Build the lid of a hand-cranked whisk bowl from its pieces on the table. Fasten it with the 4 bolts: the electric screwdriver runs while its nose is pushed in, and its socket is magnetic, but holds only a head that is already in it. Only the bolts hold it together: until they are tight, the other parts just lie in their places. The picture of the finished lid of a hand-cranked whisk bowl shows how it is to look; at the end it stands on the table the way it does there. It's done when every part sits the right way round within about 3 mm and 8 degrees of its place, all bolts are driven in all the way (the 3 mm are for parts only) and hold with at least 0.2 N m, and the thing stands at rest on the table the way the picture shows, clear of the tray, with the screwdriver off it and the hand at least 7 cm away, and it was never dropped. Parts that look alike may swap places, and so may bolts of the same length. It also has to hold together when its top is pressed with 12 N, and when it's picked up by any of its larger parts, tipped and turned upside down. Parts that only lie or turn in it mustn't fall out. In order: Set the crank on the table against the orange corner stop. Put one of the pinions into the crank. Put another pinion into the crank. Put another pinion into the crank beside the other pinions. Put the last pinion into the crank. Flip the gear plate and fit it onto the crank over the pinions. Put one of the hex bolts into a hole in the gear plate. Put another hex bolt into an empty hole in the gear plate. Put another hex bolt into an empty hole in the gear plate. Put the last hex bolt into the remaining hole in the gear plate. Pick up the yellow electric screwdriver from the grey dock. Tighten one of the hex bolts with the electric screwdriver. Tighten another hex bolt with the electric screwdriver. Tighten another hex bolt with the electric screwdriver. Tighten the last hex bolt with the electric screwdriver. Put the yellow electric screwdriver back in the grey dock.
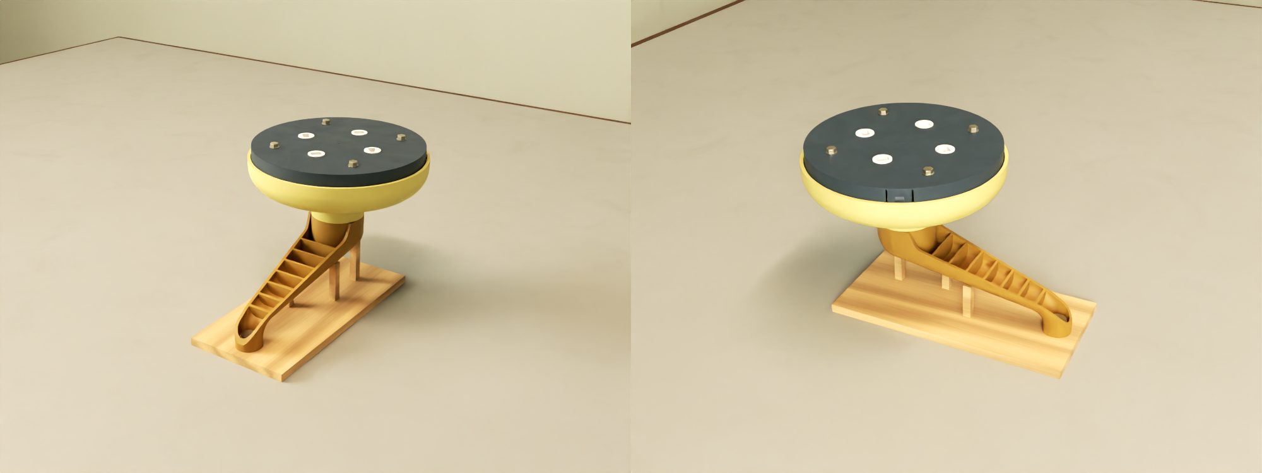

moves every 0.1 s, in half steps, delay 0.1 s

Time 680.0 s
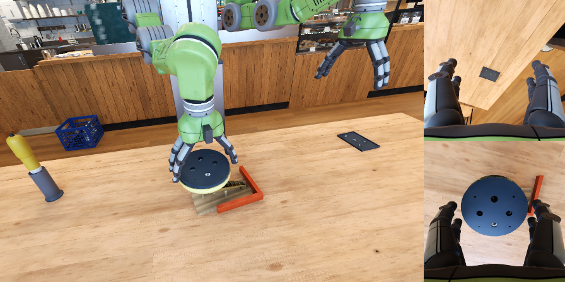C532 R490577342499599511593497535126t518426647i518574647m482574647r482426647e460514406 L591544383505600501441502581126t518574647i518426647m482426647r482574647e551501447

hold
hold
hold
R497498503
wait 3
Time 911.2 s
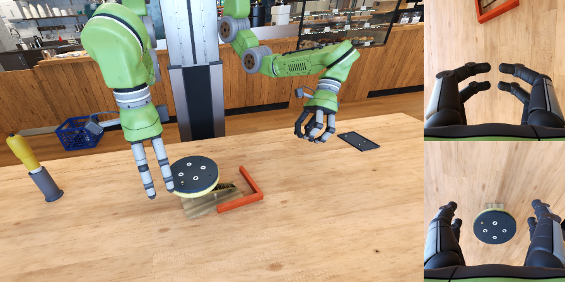C532 R466569332500600503461497592126t518426646i518574647m482574647r482426647e447528404 L569585373469585457491542590012t518514631i518486631m482486631r482514631e545539460

L589516544516510477500
L589516546518512481500
L589518546518512483500
L589520546521512484500
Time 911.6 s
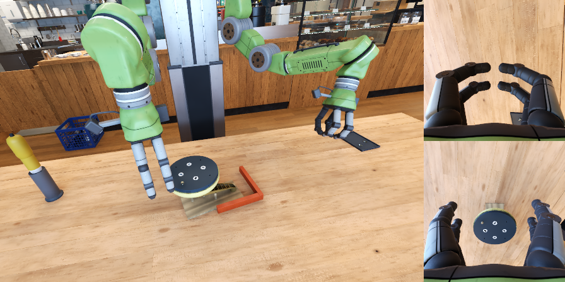C532 R466569332500600503461497592126t518426646i518574647m482574647r482426647e447528404 L586589382477592468503533594012t518514631i518486631m482486631r482514631e550537457

L591518546521512486500
L593516543520514490500
L593516543521514492500
L591518546521514494500
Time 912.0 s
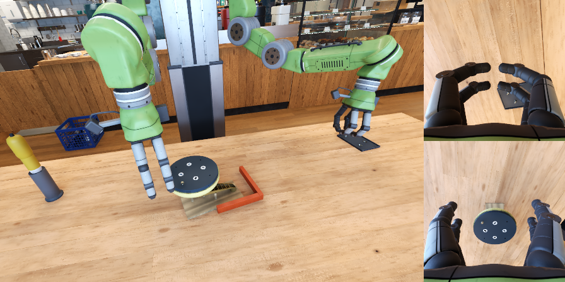C532 R466569332500600503461497592126t518426646i518574647m482574647r482426647e447528404 L606594392482597484514518597012t518514631i518486631m482486631r482514631e561534452

L589518544521514494500
L586520541519514495500
L560522529514510496500
L527524515
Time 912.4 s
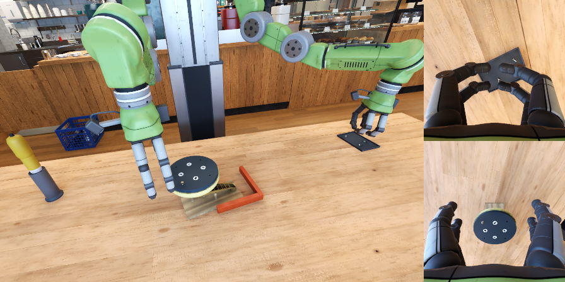C532 R466569332500600503461497592126t518426646i518574647m482574647r482426647e447528404 L625599402483599500524504597012t518514631i518486631m482486631r482514631e575528446

L506518507
L499504502501500498500
hold
L496498501
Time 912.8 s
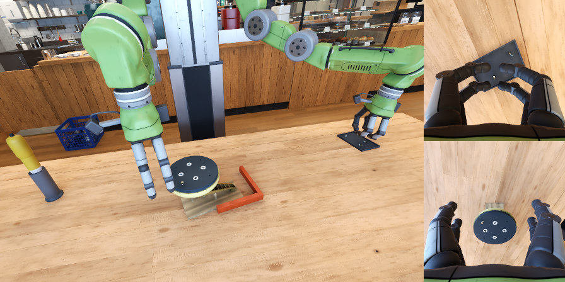C532 R466569332500600503461497592126t518426646i518574647m482574647r482426647e447528404 L627602403484599502525502597012t518514631i518486631m482486631r482514631e579527444

hold
hold
hold
hold
hold
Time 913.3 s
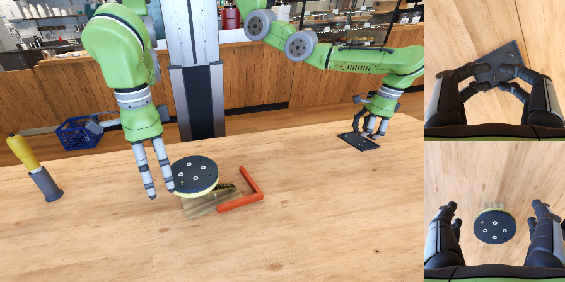C532 R466569332500600503461497592126t518426646i518574647m482574647r482426647e447528404 L627602403484599502525502597012t518514631i518486631m482486631r482514631e578527444

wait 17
L499502502
L497508503
L495518504
L493528504500498500500
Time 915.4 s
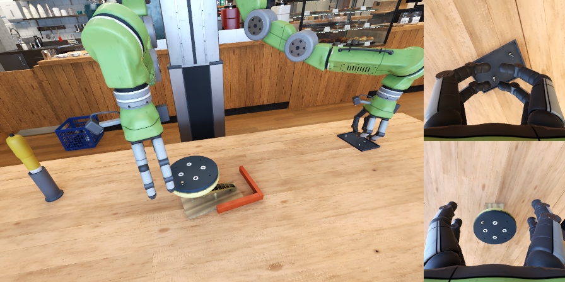C532 R466569332500600503461497592126t518426646i518574647m482574647r482426647e447528404 L627604403484599502525502597012t518514631i518486631m482486631r482514631e579527444

L495528504
L497520503
L497510503
hold
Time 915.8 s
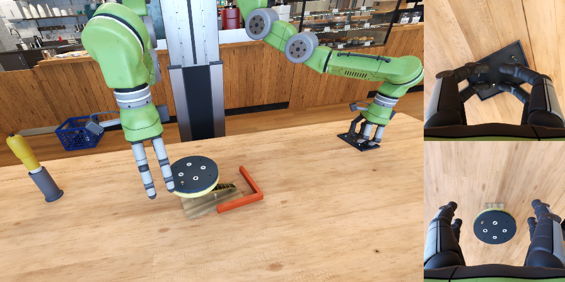C532 R466569332500600503461497592126t518426646i518574647m482574647r482426647e447528404 L626610403484599502524502597012t518514631i518486631m482486631r482514631e579528444

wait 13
Lm500499500
hold
hold
hold
Lm500501500
hold
hold
hold
hold
hold
L498496501m500499500
hold
L496496501
L496496501
hold
